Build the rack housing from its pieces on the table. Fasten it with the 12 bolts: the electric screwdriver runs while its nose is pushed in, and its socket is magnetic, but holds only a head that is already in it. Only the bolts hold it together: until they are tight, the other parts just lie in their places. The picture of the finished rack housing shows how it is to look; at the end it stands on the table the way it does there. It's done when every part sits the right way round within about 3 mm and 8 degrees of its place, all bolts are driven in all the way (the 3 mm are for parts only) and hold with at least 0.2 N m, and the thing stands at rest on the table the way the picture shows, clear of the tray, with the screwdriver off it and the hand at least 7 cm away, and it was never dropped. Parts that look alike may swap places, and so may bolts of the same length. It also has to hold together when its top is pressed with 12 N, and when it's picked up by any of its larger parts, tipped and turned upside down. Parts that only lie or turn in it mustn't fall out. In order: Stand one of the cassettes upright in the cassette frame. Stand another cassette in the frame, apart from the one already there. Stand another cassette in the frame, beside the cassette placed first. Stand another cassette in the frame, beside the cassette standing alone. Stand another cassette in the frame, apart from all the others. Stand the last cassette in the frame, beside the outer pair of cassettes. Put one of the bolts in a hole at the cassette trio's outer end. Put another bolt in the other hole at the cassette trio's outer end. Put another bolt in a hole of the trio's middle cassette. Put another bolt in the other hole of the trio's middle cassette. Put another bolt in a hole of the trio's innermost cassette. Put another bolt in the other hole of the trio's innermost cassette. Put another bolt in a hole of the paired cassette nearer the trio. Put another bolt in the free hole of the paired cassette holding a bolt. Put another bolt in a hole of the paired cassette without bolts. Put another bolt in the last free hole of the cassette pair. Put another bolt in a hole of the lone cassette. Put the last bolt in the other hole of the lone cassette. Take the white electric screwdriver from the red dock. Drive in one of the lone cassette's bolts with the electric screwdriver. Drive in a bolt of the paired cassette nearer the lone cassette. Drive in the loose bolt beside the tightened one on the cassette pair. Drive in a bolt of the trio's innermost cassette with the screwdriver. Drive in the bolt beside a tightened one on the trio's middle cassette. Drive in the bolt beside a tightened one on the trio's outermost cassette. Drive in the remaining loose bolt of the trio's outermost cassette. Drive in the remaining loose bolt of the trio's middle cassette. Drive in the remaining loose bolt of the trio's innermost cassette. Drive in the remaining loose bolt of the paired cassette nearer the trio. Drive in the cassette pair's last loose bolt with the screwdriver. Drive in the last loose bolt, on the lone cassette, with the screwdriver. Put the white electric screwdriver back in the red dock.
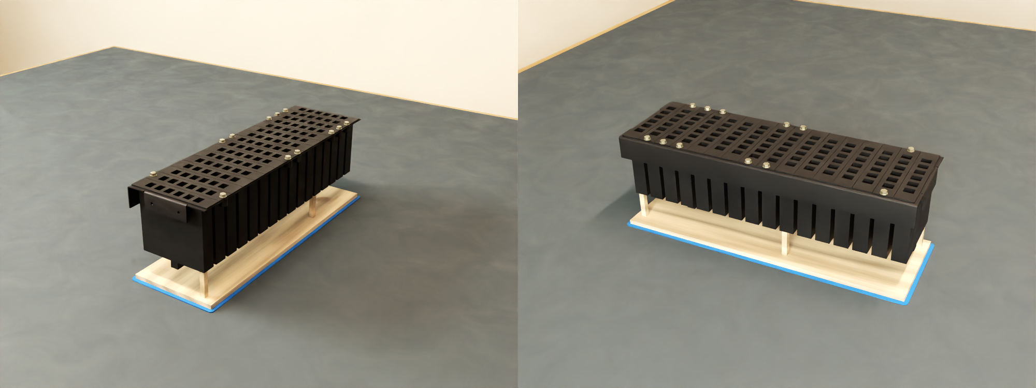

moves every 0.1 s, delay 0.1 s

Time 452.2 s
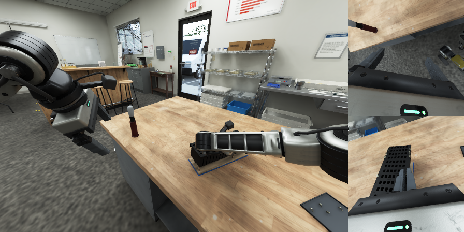C527 R568589356574546549557495418006e578537288 L451551321510591540530536412108e383533281

R500501501
R498500501
hold
R498500500
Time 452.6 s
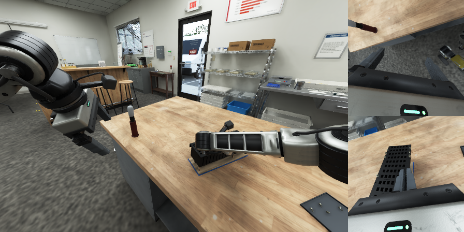C527 R568590357574546548556495418006e577537288 L451551321510591540530536412108e383533281

R498500499
hold
R499500499
R500500499
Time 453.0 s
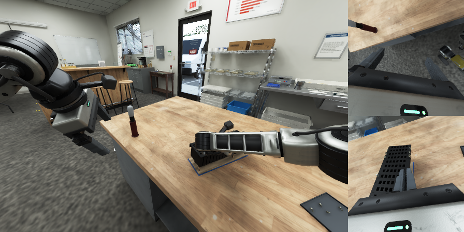C527 R567590356574546548557495418006e577537288 L451551321510591540530536412108e382533281

hold
R500501500
R500502500
R499502500
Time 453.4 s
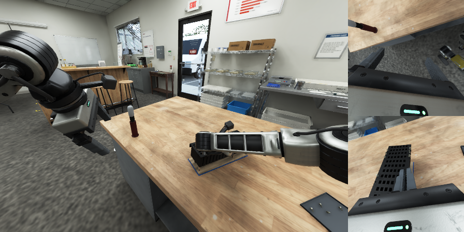C527 R568590356574546549557495418006e578537288 L451551321510591540530536412108e383533281

hold
hold
hold
hold
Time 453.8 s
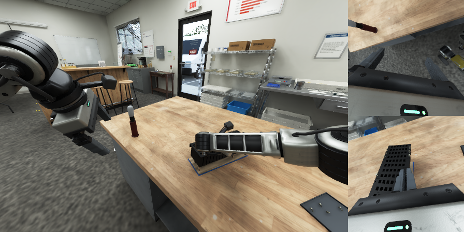C527 R568590356574546548557495418006e577538288 L451551321510591540530536412108e383533281

hold
hold
hold
hold
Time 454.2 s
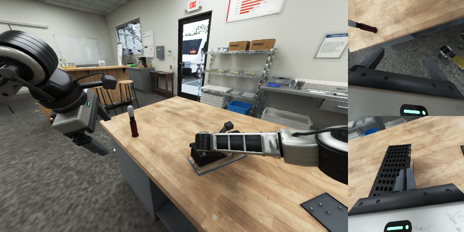C527 R568590356574546549557495418006e577537288 L451551321510591540530536412108e383533281

hold
hold
hold
hold
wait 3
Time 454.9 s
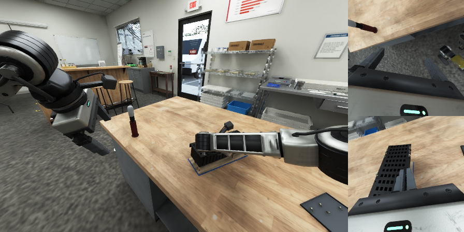C527 R567590356574546549557495418006e577537288 L451551321510591540530536412108e383533281

hold
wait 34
R500500500500500500515
R500500500500500500508
hold
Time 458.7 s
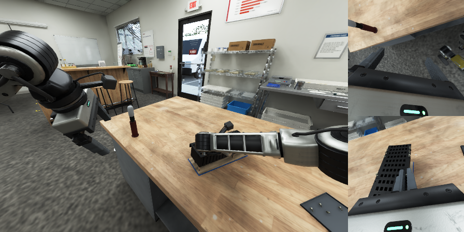C527 R567590356574546549557495418020e577537288 L451551321510591540530536412108e383533281

R500500500
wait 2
R500499500
R499498500
R499496498499500500506
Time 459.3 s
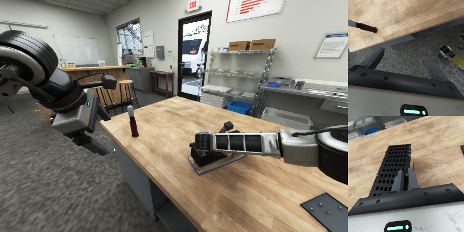C527 R567590356574546549557495418014e577538288 L451551321510591540530536412108e383533281

R501494495497500500500
R507495491493501500505
R514498487487501500500
R524502482481501501500
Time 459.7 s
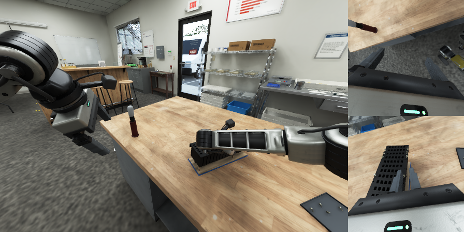C527 R569588354575550545556489418019e579536287 L451551321510591540530536412108e383533281

R533506477475500503500
R539511474471499505503
R544514473470498507500
R546516472471497509500
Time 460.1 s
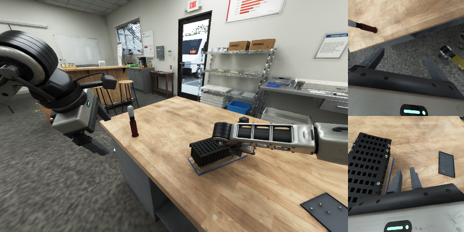C527 R583591344571566524558463428022e589533283 L451551321510591540530536412108e383533281

R547516472473496512500e532497478
R546515472475494515500 Le500501501
R545514472478493517500
R545514472482492518505
